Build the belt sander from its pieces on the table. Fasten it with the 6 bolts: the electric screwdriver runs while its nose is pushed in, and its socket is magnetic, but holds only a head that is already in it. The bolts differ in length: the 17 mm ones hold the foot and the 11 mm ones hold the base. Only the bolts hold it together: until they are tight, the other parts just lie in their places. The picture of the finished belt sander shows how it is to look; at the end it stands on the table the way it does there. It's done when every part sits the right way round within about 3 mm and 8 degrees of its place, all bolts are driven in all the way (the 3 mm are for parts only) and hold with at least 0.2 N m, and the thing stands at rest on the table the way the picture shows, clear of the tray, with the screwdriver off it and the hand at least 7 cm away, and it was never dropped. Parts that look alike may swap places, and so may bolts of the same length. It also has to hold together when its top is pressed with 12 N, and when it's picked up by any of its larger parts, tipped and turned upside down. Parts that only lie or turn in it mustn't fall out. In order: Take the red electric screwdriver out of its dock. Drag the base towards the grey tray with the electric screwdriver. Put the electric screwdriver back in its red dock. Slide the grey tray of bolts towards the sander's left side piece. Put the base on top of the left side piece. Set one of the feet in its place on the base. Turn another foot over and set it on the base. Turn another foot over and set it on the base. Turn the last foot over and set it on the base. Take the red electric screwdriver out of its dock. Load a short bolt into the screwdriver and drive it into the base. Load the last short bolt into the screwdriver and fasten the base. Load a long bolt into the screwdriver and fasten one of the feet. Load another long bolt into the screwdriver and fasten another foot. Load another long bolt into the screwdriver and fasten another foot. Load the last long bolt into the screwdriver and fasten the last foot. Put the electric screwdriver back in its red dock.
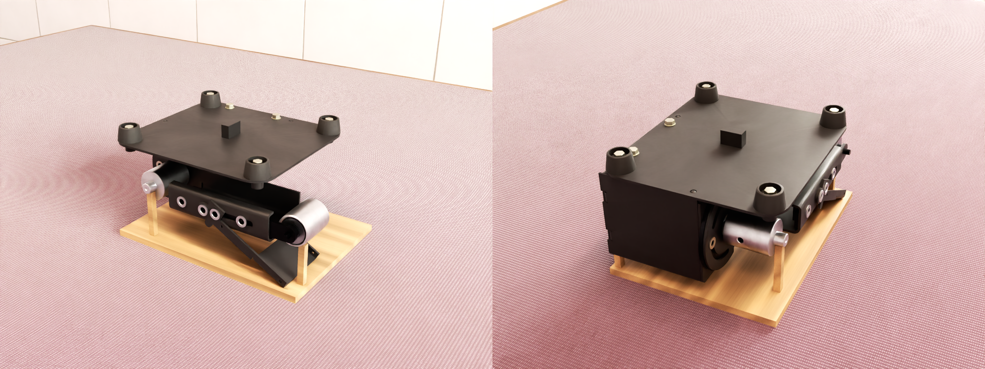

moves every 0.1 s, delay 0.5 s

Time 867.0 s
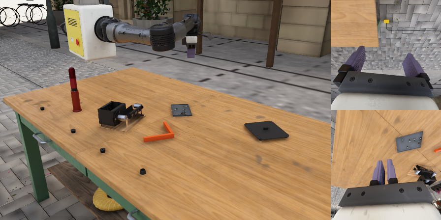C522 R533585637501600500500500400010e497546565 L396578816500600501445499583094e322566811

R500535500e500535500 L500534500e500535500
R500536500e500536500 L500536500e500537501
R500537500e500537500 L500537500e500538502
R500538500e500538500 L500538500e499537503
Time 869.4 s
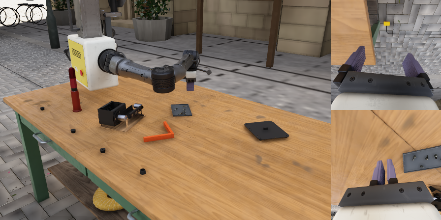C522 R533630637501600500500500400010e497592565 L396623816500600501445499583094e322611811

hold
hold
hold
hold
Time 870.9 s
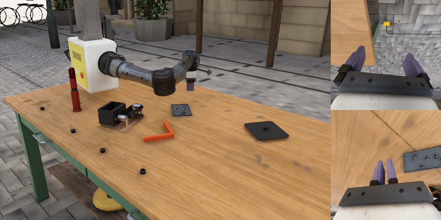C522 R533630637501600500500500400010e497595565 L396623816500600501445499583094e322612811

R524496470504540494500
R523496472505541494500
R520496474506540494500
R519496475507540494500
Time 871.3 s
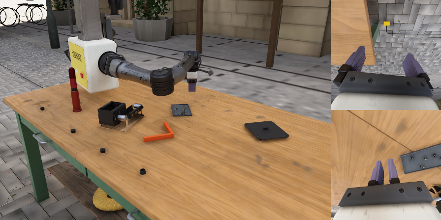C522 R537629632504600501478502402024e494593562 L396623816500600501445499583094e322612811

R517496476507540495500
R517497477508540495500
R517497478510540495500
R517497479511540495500
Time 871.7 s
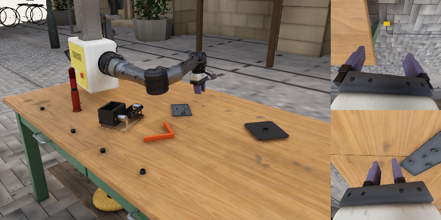C522 R546628620513599503429512430030e488591557 L396623816500600501445499583094e322612811

R516497479512539495500
R516497480512539496500
R516496480513539496500e493501496
R516495481514539496500
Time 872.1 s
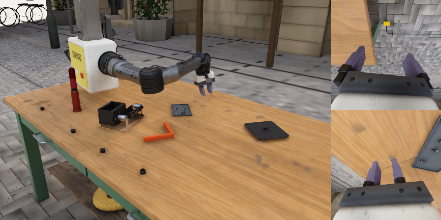C522 R553627612521598504406522474030e484589555 L396623816500600501445499583094e322612811

R515495481515538496500
R514496482516537496500
R514497481517537496500
R514497482518537497500
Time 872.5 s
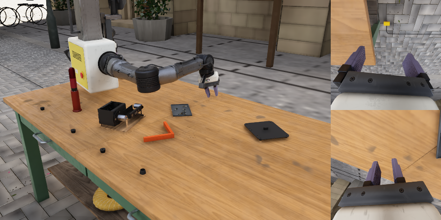C522 R560625603531595506412526539030e480587553 L396623816500600501445499583094e322612811

R514497482519537497500
R514497482520536497500
R514497481520536497500
R514497481521536497500e497503498
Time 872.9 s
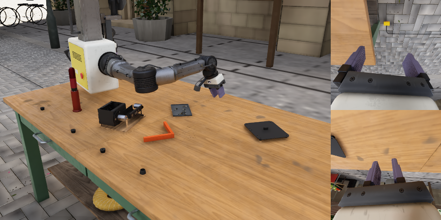C522 R567624596540591508447516583030e477587551 L396623816500600501445499583094e322612812

R514497481522535497500
R515496481523534497500
R514497481524533498500
R514497481524533498500
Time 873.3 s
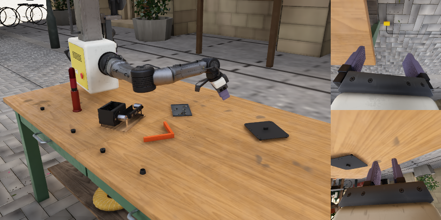C522 R573622588548587510496490599030e475586550 L396623816500600501445499583094e322612812

R514498481525533498500
R514499481526532498500
R515498481527531498500
R516497480527531498500
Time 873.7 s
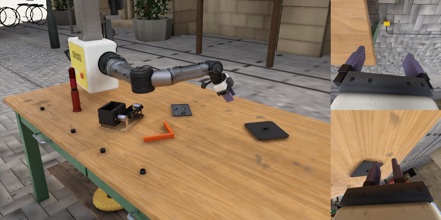C522 R579621580556582512542460581030e475587550 L396623816500600501445499583094e322612811

R516496480528530498500
R516496479529529498500
R517498477530529498500
R518499477530528499500
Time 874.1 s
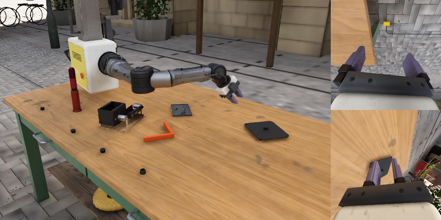C522 R585620572564576513568436535030e475588550 L396623816500600501445499583094e322612811

R518500477530527499500
R518500476531527499500
R519502475532526499500
R520506473532525499500
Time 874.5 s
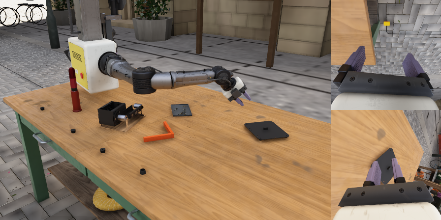C522 R592618563571569515570432477030e477589551 L396623816500600501445499583094e322612811

R520513473533524499500
R519518475531522499500
R514518481525518499500
R509516488517512499500
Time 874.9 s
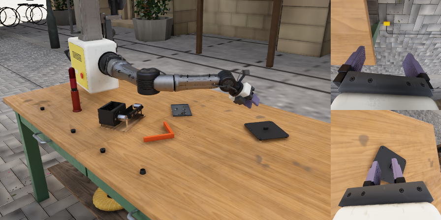C522 R600619553577562515551455427030e482591554 L396623816500600501445499583094e322612811

R503510494509506500500
hold
R500500500
hold
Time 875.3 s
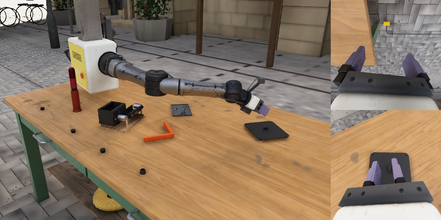C522 R608625543583554516524492403030e491595560 L396623816500600501445499583094e322612811

hold
R500500500
hold
hold
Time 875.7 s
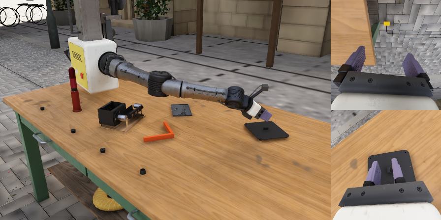C522 R608627542583553516519500402030e492595561 L396623816500600501445499583094e322612811

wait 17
R500501500
R502505500
R504511501
R507518502
R507521502
R505519501
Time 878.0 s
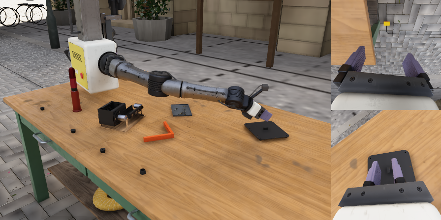C522 R608627542583553516519500402030e493596561 L396623816500600501445499583094e322612811

R502515500500501500500
R500511500e503500503
R500508500
R500504499
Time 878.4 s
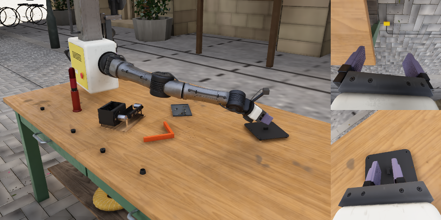C522 R611634542583553516519500402030e496598565 L396623816500600501445499583094e322612811

R501504500
R500502500
hold
hold
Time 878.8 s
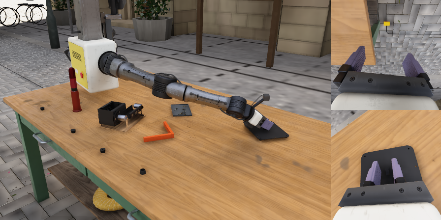C522 R611639542584553515518500402030e498599566 L396623816500600501445499583094e322612811

hold
hold
hold
hold
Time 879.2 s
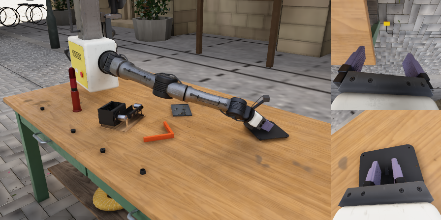C522 R611640542584553515518500402030e498600567 L396623816500600501445499583094e322612811

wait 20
R500500500500500500470
hold
hold
hold
hold
hold
hold
hold
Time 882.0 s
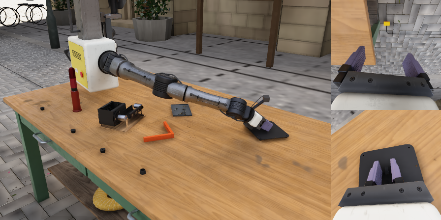C522 R611640542584553515518500402016e498600567 L396623816500600501445499583094e322612811

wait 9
R499500501
R497499503
R493499508
R487499512
R483499517
R480499519
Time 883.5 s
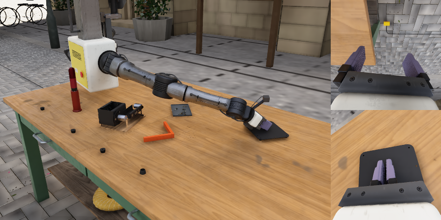C522 R611640542584553515518500402008e498600566 L396623816500600501445499583094e322612811

R479499521
R478499523
R478500523
R479500523
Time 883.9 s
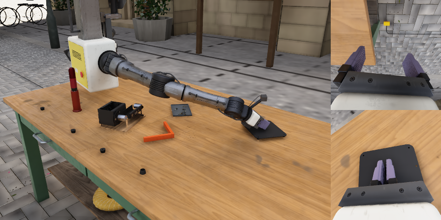C522 R608640546584553515518500402008e491595560 L396623816500600501445499583094e322612811

R479500523
R479500523
R481500521
R485500519
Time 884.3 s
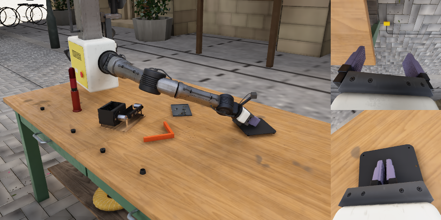C522 R599640555584553515518500402008e482588554 L396623816500600501445499583094e322612811

R490501513
R494501507
hold
hold
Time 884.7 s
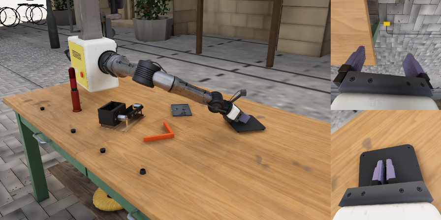C522 R590640563584553515518500402007e479576553 L396623816500600501445499583094e322612811

hold
hold
hold
R499501501500500500522
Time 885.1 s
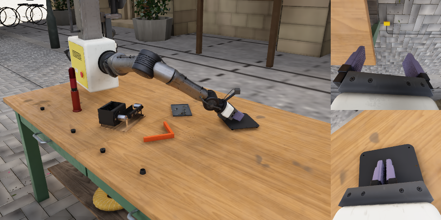C522 R587640567583553515518500402008e479571555 L396623815500600501445499583094e322612811

hold
hold
hold
R500500500
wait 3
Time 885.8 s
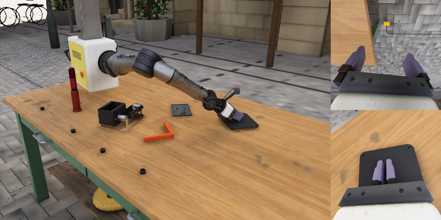C522 R587640567583553515518500402010e479571555 L396623815500600501445499583094e322612811

hold
hold
hold
hold
